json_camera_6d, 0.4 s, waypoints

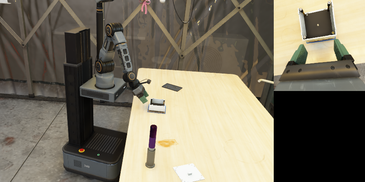R 58 50 1786, 58 77 26, -12 40 -91, 79. Base. Camera 1613, 5 -91 -41
{"arm": {"position": [0.058, 0.050, 1.786], "rotation": [0.805, -0.497, -0.324, -0.119, 0.400, -0.909], "gripper": 0.079}, "base": [0.000, 0.000, 0.000]}

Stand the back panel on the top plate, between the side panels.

{"arm": {"position": [0.057, 0.047, 1.785], "rotation": [0.809, -0.498, -0.313, -0.110, 0.394, -0.912], "gripper": 0.075}, "base": [0.000, 0.000, 0.000]}
